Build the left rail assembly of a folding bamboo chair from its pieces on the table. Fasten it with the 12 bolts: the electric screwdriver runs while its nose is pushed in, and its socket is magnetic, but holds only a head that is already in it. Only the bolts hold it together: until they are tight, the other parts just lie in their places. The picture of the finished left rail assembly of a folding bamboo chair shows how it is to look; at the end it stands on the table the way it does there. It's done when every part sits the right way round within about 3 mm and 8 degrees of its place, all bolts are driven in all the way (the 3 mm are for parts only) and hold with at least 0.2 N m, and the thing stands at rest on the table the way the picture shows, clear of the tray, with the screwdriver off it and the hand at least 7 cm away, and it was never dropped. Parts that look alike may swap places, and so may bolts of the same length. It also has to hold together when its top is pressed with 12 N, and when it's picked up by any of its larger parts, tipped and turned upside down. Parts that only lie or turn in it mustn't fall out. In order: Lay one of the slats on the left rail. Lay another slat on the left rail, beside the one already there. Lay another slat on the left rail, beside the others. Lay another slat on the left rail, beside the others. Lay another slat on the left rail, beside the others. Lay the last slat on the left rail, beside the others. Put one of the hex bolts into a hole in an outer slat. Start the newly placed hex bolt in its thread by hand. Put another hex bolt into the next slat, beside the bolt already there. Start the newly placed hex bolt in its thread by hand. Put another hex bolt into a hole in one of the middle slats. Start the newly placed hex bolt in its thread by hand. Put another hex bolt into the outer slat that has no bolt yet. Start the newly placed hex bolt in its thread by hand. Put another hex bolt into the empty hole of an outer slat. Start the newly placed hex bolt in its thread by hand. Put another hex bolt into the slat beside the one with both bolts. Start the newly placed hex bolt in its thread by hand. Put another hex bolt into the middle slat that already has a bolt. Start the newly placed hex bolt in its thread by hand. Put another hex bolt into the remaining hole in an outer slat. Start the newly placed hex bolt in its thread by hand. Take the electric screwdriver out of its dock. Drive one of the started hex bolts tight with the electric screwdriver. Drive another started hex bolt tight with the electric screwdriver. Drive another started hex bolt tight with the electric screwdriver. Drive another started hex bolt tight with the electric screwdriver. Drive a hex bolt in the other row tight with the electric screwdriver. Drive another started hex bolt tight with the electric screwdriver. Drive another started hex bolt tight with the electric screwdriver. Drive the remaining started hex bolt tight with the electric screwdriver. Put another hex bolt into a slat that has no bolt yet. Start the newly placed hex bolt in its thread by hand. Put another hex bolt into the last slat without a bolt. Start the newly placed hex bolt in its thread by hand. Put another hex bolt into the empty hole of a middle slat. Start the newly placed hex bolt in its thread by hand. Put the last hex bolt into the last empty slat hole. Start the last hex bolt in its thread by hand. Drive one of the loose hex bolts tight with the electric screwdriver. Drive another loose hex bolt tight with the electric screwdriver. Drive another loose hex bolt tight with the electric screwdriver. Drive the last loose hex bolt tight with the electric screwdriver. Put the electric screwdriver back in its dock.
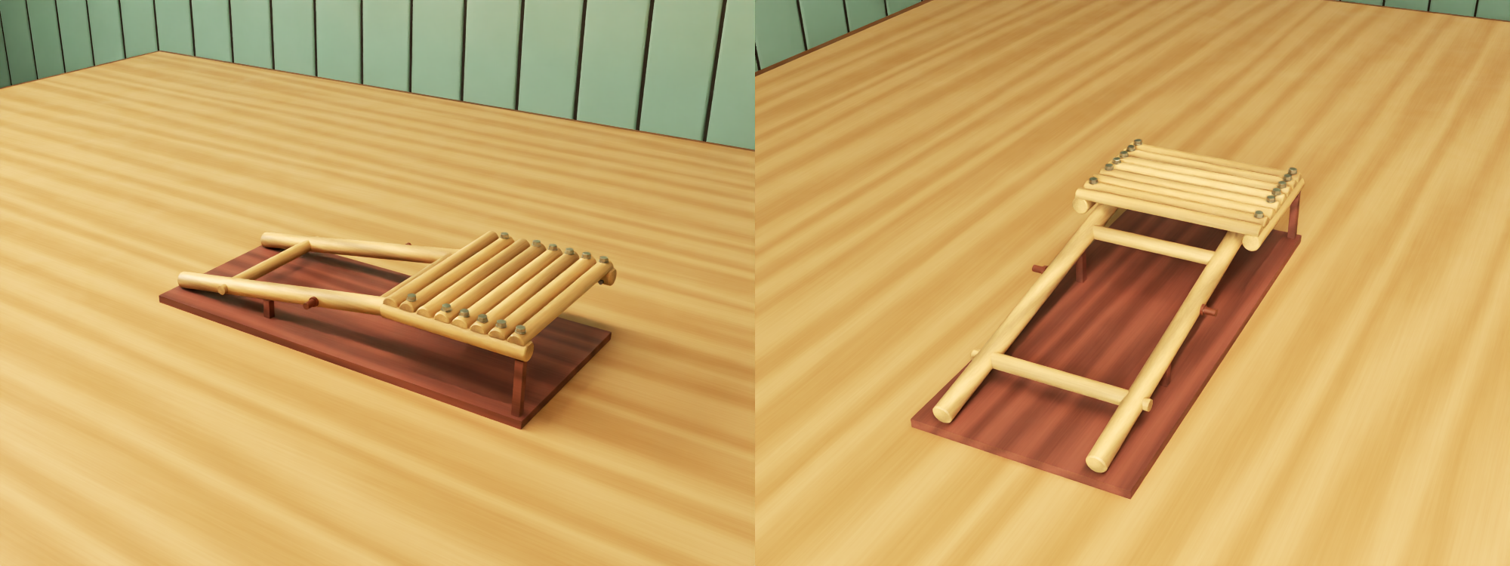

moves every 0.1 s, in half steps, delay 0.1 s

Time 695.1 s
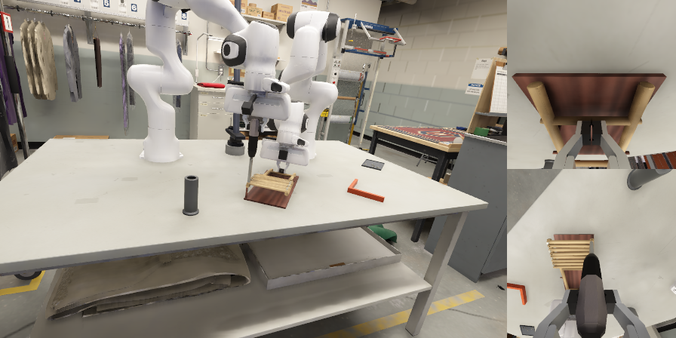C519 R505542458500600502404499529027e424439527 L539594514492597478596501471002e557450564

R498506500
R500502502
R500498502
R498494502
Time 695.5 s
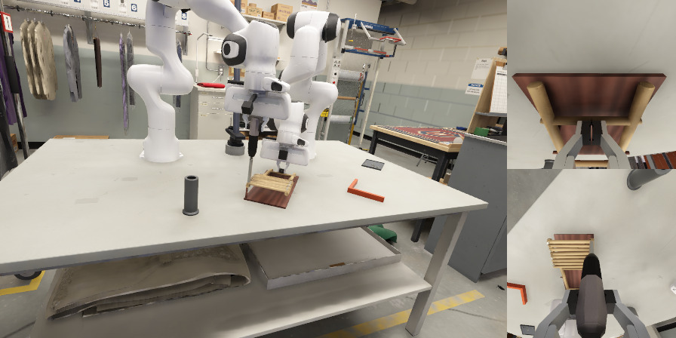C519 R505541458500600502404499529027e424439527 L539594514492597478596501471002e557450564

R498490502
R502482500
R512474503
R525474507
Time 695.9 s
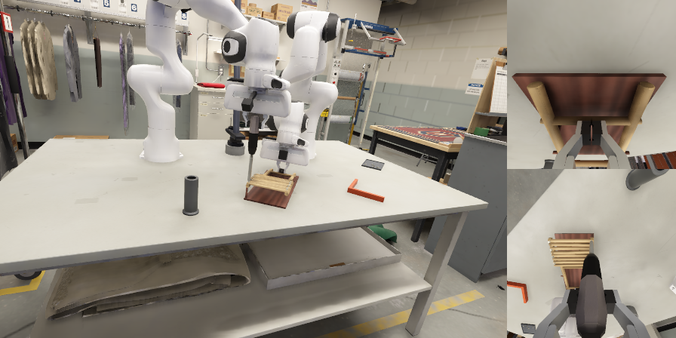C519 R505539458500600502404499529027e423438528 L539594514492597478596501471002e557450564

R539478512
R554482518
R572488524
R582494527
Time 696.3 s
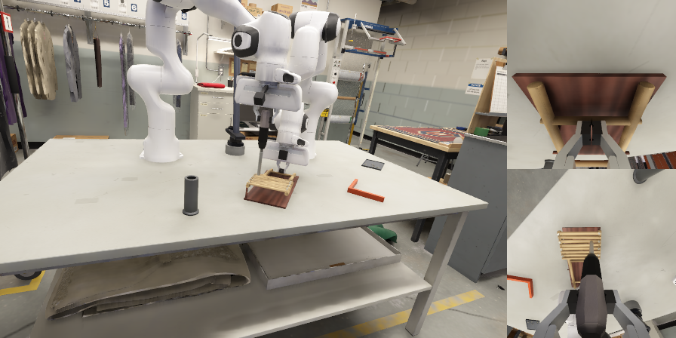C519 R515534461499600502404499529027e425439527 L539594514493597478596501471002e557450564

R582500527
R574504524 L502512500500500500500
R562506521
R549506513
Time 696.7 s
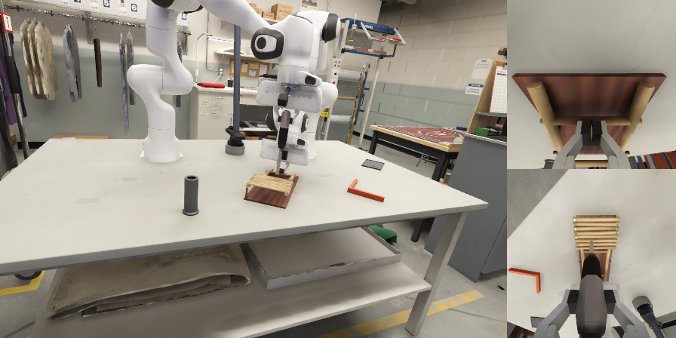C519 R531535467499600502404498529027e430443519 L539594514493597477596500471002e556450564

R535504510
R523504507
R514502503
R508502501
